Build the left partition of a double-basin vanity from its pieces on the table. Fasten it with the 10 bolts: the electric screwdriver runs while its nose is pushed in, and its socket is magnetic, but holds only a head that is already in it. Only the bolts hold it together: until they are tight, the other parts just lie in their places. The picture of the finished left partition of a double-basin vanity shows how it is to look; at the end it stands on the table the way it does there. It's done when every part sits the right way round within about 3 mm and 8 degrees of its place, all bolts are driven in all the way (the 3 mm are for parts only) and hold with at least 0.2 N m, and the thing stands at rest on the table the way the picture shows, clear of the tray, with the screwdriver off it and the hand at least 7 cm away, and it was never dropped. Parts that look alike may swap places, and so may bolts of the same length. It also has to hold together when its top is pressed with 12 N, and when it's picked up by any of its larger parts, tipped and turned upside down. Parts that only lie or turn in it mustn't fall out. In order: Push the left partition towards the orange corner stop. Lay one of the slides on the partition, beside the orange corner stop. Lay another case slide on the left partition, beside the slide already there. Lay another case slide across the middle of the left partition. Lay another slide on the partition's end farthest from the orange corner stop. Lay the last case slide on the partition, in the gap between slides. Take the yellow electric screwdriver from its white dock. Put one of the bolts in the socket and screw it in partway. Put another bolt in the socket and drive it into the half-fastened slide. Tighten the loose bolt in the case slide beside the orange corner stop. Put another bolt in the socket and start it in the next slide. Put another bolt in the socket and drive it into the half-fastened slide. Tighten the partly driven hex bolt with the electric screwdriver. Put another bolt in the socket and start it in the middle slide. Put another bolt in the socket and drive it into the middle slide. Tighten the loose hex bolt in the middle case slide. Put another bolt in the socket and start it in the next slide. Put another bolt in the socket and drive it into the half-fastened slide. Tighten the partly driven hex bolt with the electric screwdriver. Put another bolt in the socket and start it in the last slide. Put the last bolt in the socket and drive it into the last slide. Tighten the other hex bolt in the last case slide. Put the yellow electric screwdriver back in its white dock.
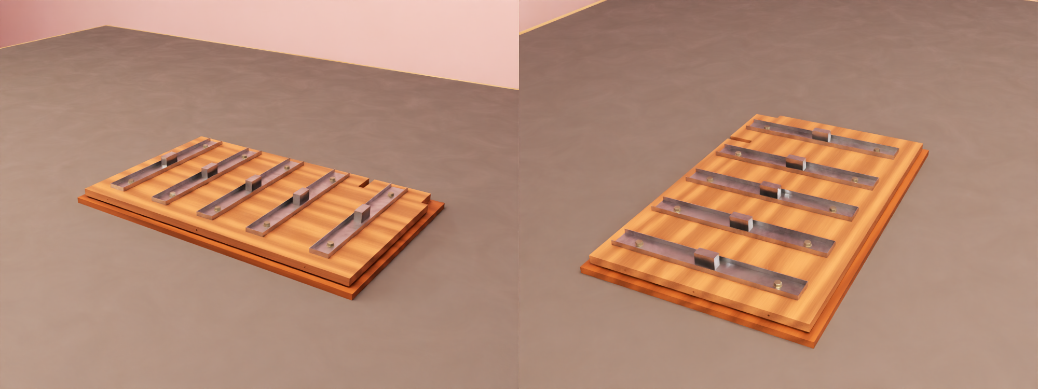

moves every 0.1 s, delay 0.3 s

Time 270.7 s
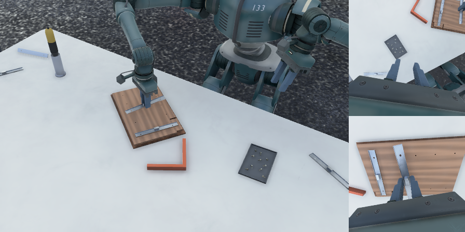C544 R477718493501600501450500587018e454647564 L582665457470595489469501595035e666644468

R501513500
hold
hold
hold
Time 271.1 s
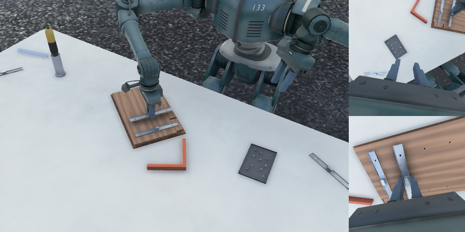C544 R480726489501600501462499593018e457650557 L582665457470595489469501595035e666644468

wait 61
R499502500
R499503500
R499504500499500500500
R500503499
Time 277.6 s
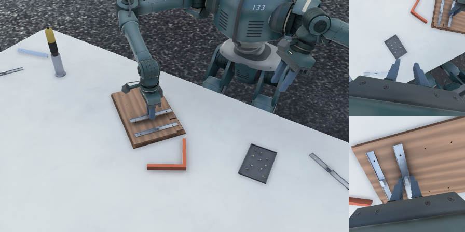C544 R480727489501600501462500592018e457651557 L582665457470595489469501595035e666644468

R500504500
R500504499
R500504499
R500504499
